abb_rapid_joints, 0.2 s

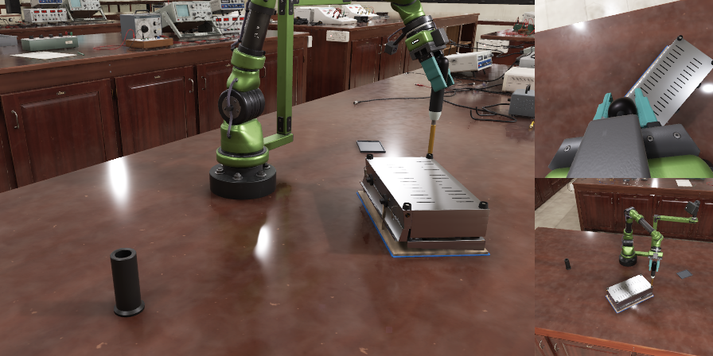R joints -6 10 40 98 -52 66 41, 394 245 276, 52 -1 -85, 0 -100 1, 39. Camera 789 -906 479, -58 74 -35, 79 62 0
MoveAbsJ [-5.9,9.6,39.9,98.0,-52.2,65.6,40.9], vmax, fine, tool0;
g_MoveTo 38.9;

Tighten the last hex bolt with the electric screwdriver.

MoveAbsJ [-5.8,9.5,39.9,98.6,-52.0,65.1,41.2], vmax, fine, tool0;
g_MoveTo 29.2;
